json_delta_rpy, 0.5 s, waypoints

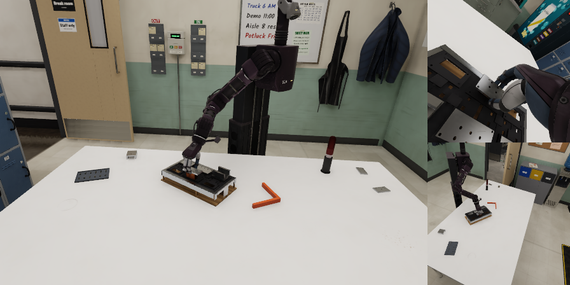R 83 -592 98, 1 -2 -100, 20 -98 2, 30, tips 12 20 104, 20 62 105, 5 62 106, -9 36 47, -18 35 43. Base. Camera 886 -1187 671, -68 61 -41, 66 75 2

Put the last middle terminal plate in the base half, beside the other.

{"arm": {"position": {"x": 0.2, "y": 0.6, "z": -11.4}, "rotation": {"roll": -0.7, "pitch": 1.1, "yaw": 1.0}, "grip": 0.19, "thumb": {"thumb_x": 3.0, "thumb_y": 31.0, "thumb_z": -12.0}, "index": {"index_x": -2.0, "index_y": -16.6, "index_z": -4.1}, "middle": {"middle_x": -1.0, "middle_y": -15.0, "middle_z": -6.0}, "ring": {"ring_x": -0.2, "ring_y": 0.2, "ring_z": -0.4}, "little": {"little_x": 0.7, "little_y": -0.9, "little_z": 0.1}}, "base": {"forward": 0.0, "left": -0.1, "turn_left": 0.0}}
